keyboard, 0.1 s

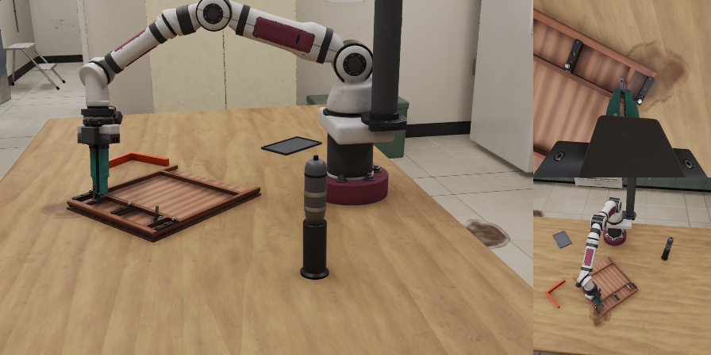R -368 457 1274, -2 98 -21, -95 5 32, 6. Camera 1254, -1 33 95, 100 2 0

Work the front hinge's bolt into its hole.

> s1 e8 l2
